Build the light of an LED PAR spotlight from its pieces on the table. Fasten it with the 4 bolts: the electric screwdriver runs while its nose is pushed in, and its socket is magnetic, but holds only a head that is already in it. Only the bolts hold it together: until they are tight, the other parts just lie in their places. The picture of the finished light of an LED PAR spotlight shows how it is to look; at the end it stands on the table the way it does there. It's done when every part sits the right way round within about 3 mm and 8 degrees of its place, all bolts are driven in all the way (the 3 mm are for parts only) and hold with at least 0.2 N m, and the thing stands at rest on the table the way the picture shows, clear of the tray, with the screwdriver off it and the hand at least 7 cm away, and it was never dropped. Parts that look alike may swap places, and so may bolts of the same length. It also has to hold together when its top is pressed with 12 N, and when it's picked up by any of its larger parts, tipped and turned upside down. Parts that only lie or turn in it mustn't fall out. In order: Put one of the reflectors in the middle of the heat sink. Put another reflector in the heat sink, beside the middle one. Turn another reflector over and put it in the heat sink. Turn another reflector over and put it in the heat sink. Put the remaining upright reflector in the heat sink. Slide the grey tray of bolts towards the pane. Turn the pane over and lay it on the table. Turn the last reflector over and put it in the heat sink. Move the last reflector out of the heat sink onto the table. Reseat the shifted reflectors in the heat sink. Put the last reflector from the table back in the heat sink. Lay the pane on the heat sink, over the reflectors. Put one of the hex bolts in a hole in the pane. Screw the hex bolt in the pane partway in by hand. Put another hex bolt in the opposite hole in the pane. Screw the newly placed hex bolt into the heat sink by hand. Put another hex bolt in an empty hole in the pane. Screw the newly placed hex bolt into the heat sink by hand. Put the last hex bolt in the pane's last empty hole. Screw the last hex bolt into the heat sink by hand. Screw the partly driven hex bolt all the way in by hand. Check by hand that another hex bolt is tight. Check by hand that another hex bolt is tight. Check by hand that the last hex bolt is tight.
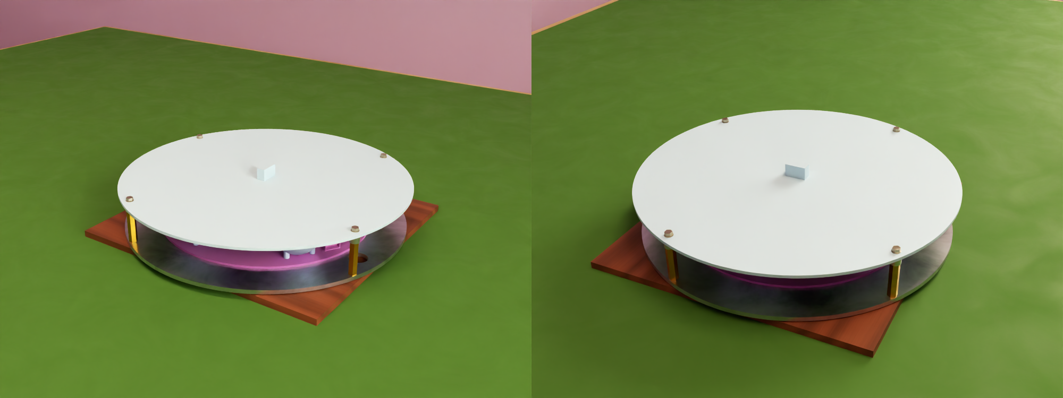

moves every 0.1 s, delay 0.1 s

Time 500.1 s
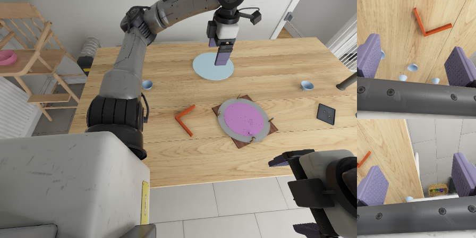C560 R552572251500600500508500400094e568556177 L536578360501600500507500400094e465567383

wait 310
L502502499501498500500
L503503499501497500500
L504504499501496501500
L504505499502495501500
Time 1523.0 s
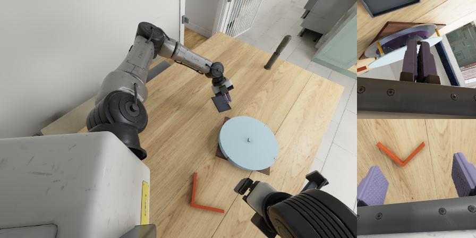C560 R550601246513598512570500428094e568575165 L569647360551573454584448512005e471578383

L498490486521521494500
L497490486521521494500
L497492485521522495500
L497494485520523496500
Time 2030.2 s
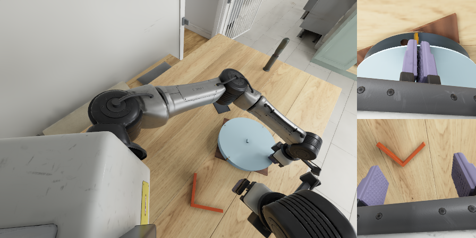C560 R550605246513598512570500428094e568577164 L608658286501600498408500460004e545592334

L500500500500556500500e502494500
L500500500500556500500
L500500500500556500500
L500500500500556500500
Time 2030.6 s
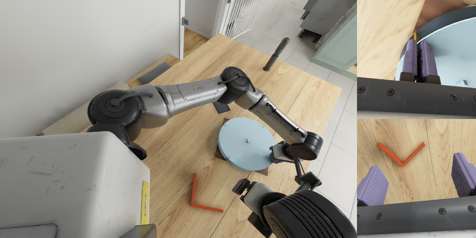C560 R550605246513598512570500428094e568577165 L608658286499600498408500539004e546590334

L500500500500556500500e501495500
L500500500500556500500
L500500500500556500500
L499500499500557500500
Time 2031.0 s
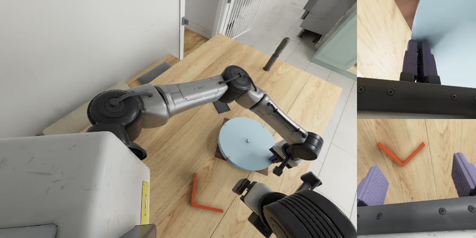C560 R550605246513598512570500428094e568577165 L608658287498600499464500593004e546588334

L499500500500550500514e501496500
L499500500499530500511
hold
hold
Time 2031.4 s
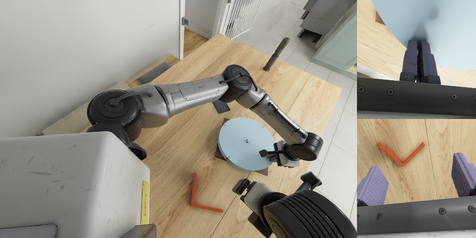C560 R550605246513598512570500428094e568577165 L608658287499600500520501598011e546588334

hold
hold
L500500500500493500500
L500500500500473500500
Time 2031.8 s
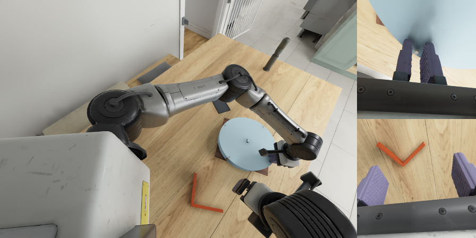C560 R550605246513598512570500428094e568577165 L608658287499600499518501598015e546588334

L501500500500454500500
L501501500500446500500e500501499
L500500500500444500500
L500500500500444500500
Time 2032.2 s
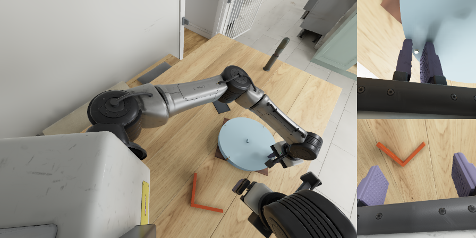C560 R550605246513598512570500428094e568577165 L608659287499600498457501590015e546589334

L500501500500444500500
L500501500500444501500e500502499
L500500500500444500500
L501499500500444500500
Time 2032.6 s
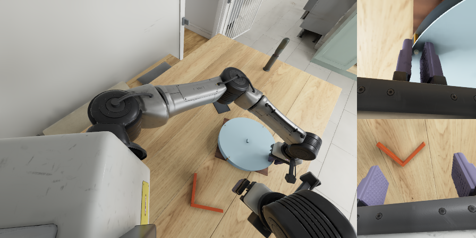C560 R550605246513598512570500428094e568577164 L608659286500600498405500531015e545590334

L500500500500444500500
L500500500500443500500e500502500
L499500500500443500500
L500500500500444500500
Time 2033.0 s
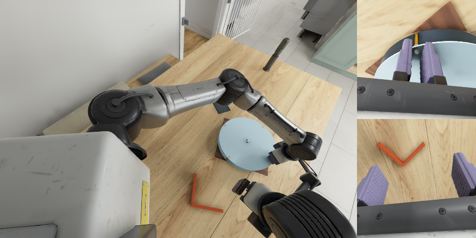C560 R550605246513598512570500428094e568577164 L609658286501600498412500453015e545592335

L500500500500444501500
L500500500500444500500e499503499
L500500500500444500500
L500500500500444500500
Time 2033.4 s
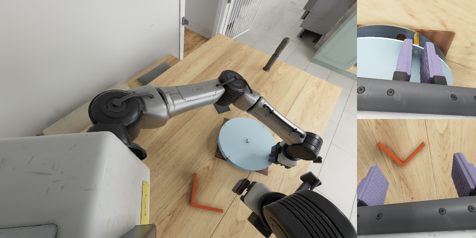C560 R550605246513598512570500428094e568577164 L609659286502600500473500404015e544594334

L500501500500444500500e499505500
L500500500500443500500
L500499500500444500500
L500499500500444500500e498504500
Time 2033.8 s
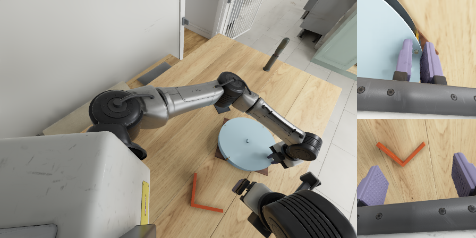C560 R550605246513598512570500428094e568577164 L609658287501600501551500414015e544596334

L500500499500444500500
L500500500500444500500
L499501500500444500500e498505500
L500500500500444500500
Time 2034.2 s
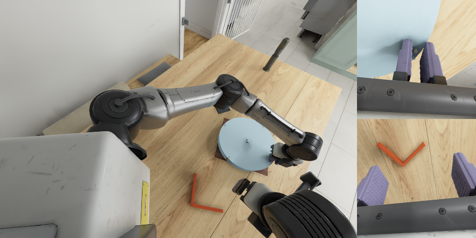C560 R550605246513598512570500428094e568577165 L609658287500600501597500477015e543598334

L500500500500451500500
L500500500500470500500
hold
hold
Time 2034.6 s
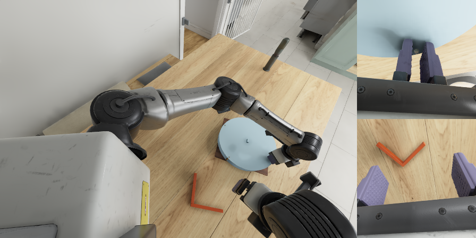C560 R550605246513598512570500428094e568577165 L608658287499600501595501533015e543600334

hold
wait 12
L500500500500500500484
hold
hold
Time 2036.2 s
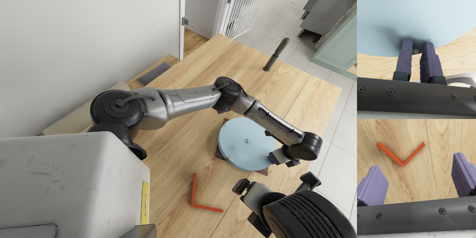C560 R550605246513598512570500428094e568577164 L608658287499600501595501532015e542600334

hold
hold
hold
L500500500500504500500
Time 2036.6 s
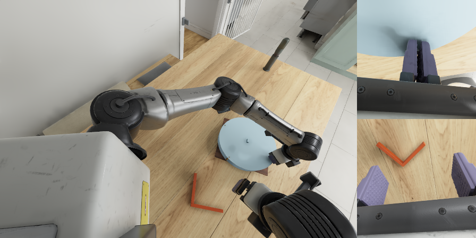C560 R550605246513598512570500428094e568577164 L608658287499600501595501532005e542600334

L500500500500522500500
L500500500500542500500e502493502
L500500500500554500500
L500501499500556500500
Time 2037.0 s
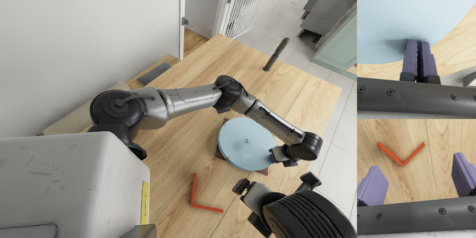C560 R550605246513598512570500428094e568577164 L609658287500600501598500482005e543597334

L500501500500556500500
L500501500500556500500e502493501
L500500500500556500500
L500500500500557500500
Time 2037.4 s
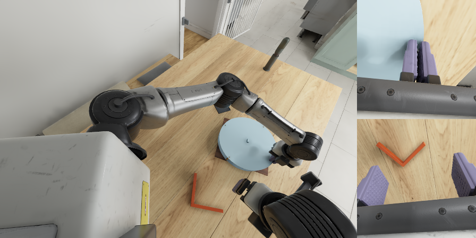C560 R550605246513598512570500428094e568577165 L609658287501600501556500417005e544595334

L500500500500556500500e501494500
L500500500500556500500
L500500500500556500500
L500500500500557500500
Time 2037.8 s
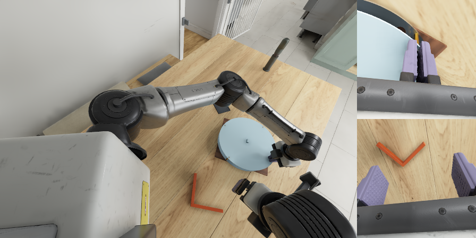C560 R550605246513598512570500428094e568577164 L609659286502600499479500402005e544594334

L500500500500556500500e502494501
L500500500500556500500
L500500500500556500500
L500500500500556500500
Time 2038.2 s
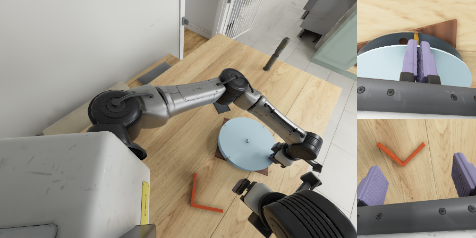C560 R550605246513598512570500428094e568577165 L608658286501600498415500448005e545592335

L500500500500556500500e502494499
L500500500500556500500
L500500500500556500500
L500500500500556500500
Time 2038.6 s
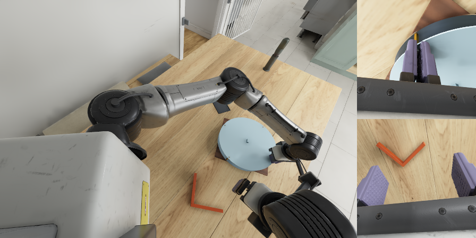C560 R550605246513598512570500428094e568577165 L608658286500600498403500525005e545590334

L500500499500556500500e502495499
L500500499500556499500
L500500500500556499500
L500500500500557500500
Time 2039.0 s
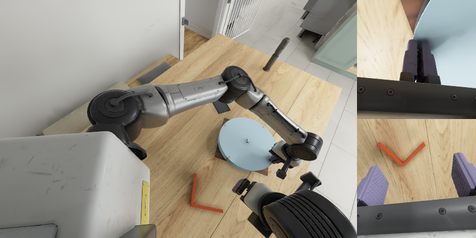C560 R550605246513598512570500428094e568577164 L608658286499600499451501587005e546589334

L500500500500556500500e502496499
L500500500500553500514
L500500500500534500511
hold
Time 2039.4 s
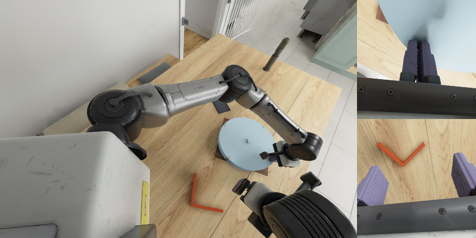C560 R550605246513598512570500428094e568577165 L608658287499600500518500598005e546588334

L500500500500502500500
hold
hold
L500500500500496500500
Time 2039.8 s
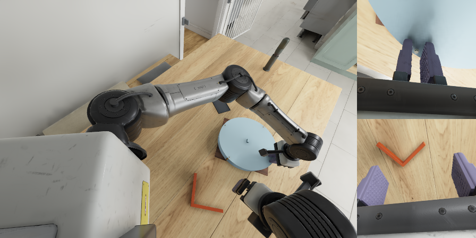C560 R550605246513598512570500428094e568577165 L608658287499600500520500598016e546588334

L500500500500477500500
L500500500500457500500
L500500500500446500500e499501501
L500500500500444500500
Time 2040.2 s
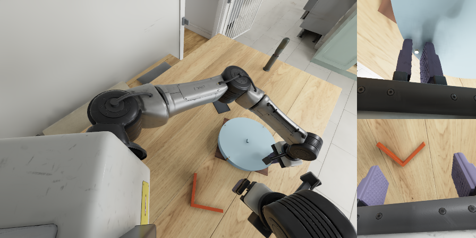C560 R550605246513598512570500428094e568577165 L608658287499600499469501595016e546589334

L500500500500444500500
L500500500500444500500e499502500
L499500500500444500500
L500500500500444500500
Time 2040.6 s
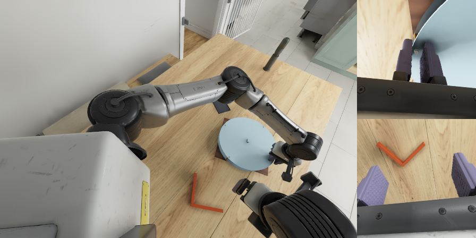C560 R550605246513598512570500428094e568577165 L608658286500600498410501544016e546590334

L500501500500444500500e499503500
L500500500500444500500
L501500500500444500500
L500500500500444500500
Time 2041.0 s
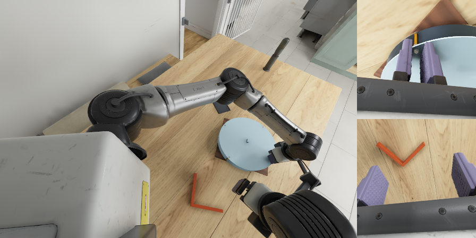C560 R550605246513598512570500428094e568577164 L608658286501600498406500466016e545592334

L500500500500443500500e499502500
L500500500500444500500
L501500500500444500500
L500501500500444500500
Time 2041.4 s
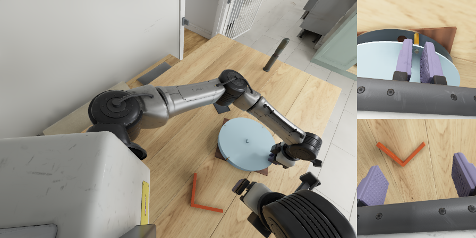C560 R550605246513598512570500428094e568577164 L609659286502600499460500409016e544594334

L499500500500444500500e499503501
L500500500500444500500
L500499500500444500500
L500500500500444500500e498504500
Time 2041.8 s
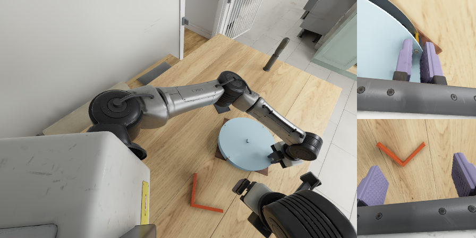C560 R550605246513598512570500428094e568577164 L609658287501600500538500407016e544595334

L500500500500443500500
L500500501500443500500
L500500500500444500500e498505500
L500500500500444500500
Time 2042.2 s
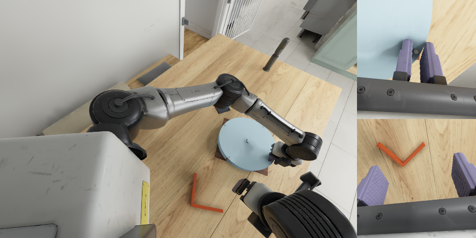C560 R550605246513598512570500428094e568577165 L609658287500600501593500463016e543597334

L500500500500444500500
L500501500500447500500e498505500
L500501500500466500500
hold
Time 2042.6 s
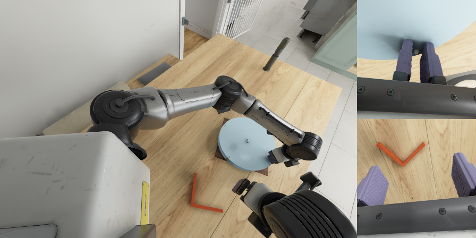C560 R550605246513598512570500428094e568577165 L608658287499600501595501531016e543599334

L500499500
hold
L500500500500500500500
L500500500
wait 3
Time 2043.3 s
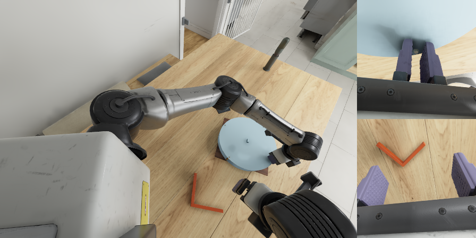C560 R550605246513598512570500428094e568577165 L608658287499600501595501532016e543599334

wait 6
L500500500500500500484
hold
hold
hold
hold
hold
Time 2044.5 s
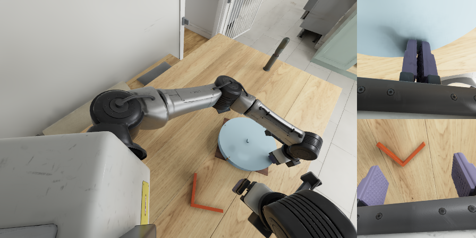C560 R550605246513598512570500428094e568577165 L608658287499600501595501532005e543599334

L500500500500504500500
L500500500500522500500
L500500500500543500500
L500500500500554500500e502493501
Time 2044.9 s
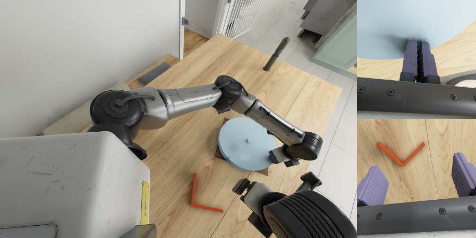C560 R550605246513598512570500428094e568577165 L608658287500600501600500502005e543598334

L500500500500556500500
L500500499500556500500
L500500499500555500500
L500500499500556500500e502493501
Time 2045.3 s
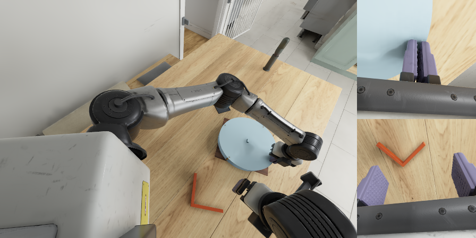C560 R550605246513598512570500428094e568577165 L609658287501600501571500430005e544596334

L500500499500556500500
L500500500500557500500
L500500499500556500500
L500500499500556500500e502493500
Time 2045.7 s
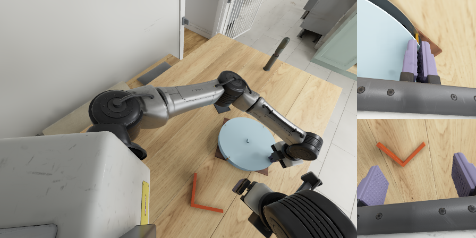C560 R550604246513598512570500428094e568577165 L609658286502600500499500400005e544594334

L500500499500556500500
L500500500500556501500
L500500500500556500500
L500500500500557500500e501494501
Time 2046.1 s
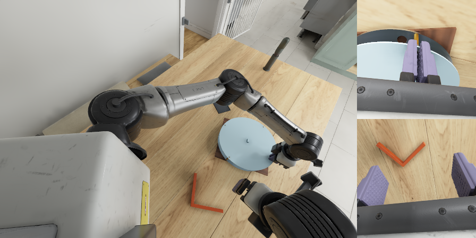C560 R550605246513598512570500428094e568577165 L609658286501600499427500431005e545592334

L500499500500557500500
L500500500500557500500
L500500501500556500500
L500500501500556500500e501494500
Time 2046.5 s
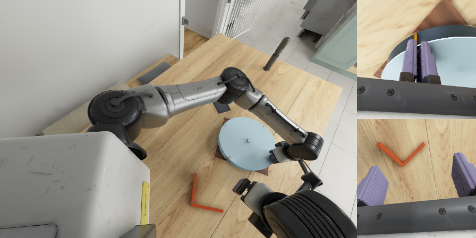C560 R550604246513598512570500428094e568576165 L608658286500600498400500505005e545590334

L500500500500556500500
L500500500500556500500
L500499500500556500500
L500499500500557500500e501495500
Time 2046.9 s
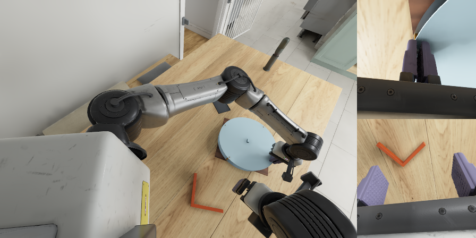C560 R550605246513598512570500428094e568577165 L608658286499600499434500575005e546589334

L500499500500556500500
L500500500500556500500
L500500500500553500515
L500500500500535500511
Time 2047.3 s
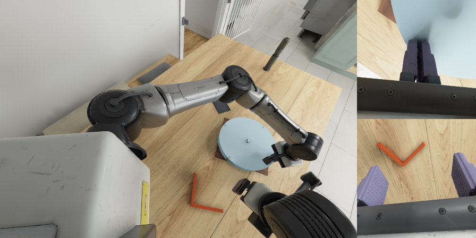C560 R550605246513598512570500428094e568577165 L608658287498600500507500600005e546588334

hold
hold
L500500500499496500500e500497501
L500500500499478500500
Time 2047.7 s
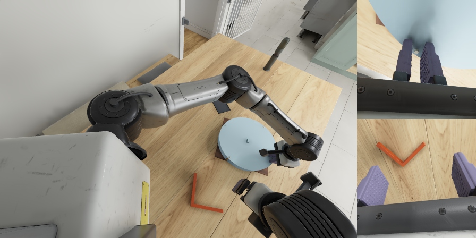C560 R550605246513598512570500428094e568577165 L608658287498600500517501598016e546588334

L500500500500457500500
L499501500500446500500
L499500500500444500500e499501500
L500500500500444500500
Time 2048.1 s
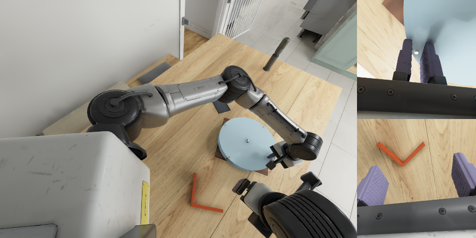C560 R550605246513598512570500428094e568577165 L607659286499600498451501587016e546589334

L501500500501443500500
L500501500500443500500
L500499500500444500500e500501501
L501500501500444500500
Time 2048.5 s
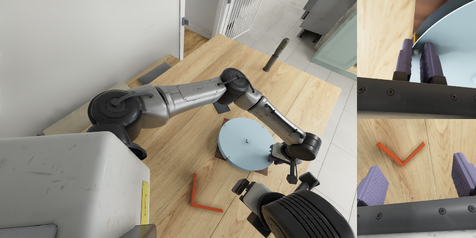C560 R550605246513598512570500428094e568577164 L608659286500600498403500525016e545591334

L500500500500444500500
L500500499500444500500
L500500500500444500500e500502500
L500500500500444500500
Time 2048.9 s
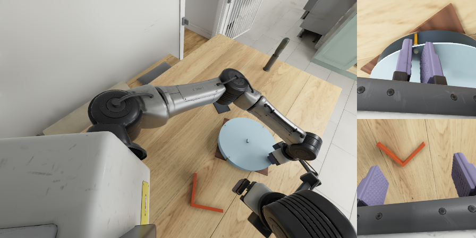C560 R550605246513598512570500428094e568577165 L609658286501600498415500448016e545592334

L500500500500444500500
L500500500500444500500
L501500500500443500500e499503499
L500500500500443500500
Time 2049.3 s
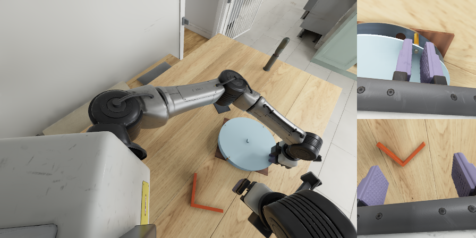C560 R550605246513598512570500428094e568577165 L609658286502600500479500402016e544593334

L500500500500444500500
L499501500500444500500e499504500
L500500500500444500500
L500499500500444500500
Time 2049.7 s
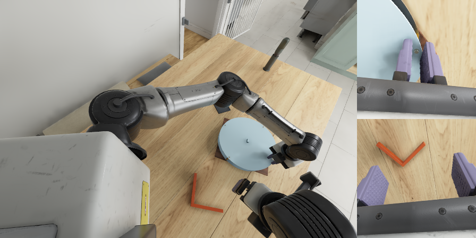C560 R550605246513598512570500428094e568577164 L609658287501600501556500417016e544595334

L500500500499444500500
L499501500500444500500e498504500
L500500500500444500500
L501499499500444500500
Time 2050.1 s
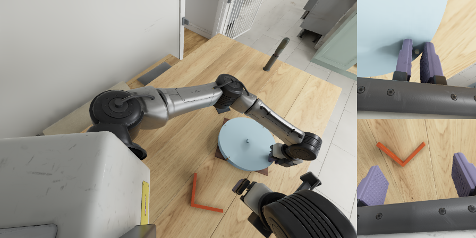C560 R550605246513598512570500428094e568577165 L609658287500600501598500483016e543598334

L500500500500447500500
L499501500500466500500
L500500500
hold
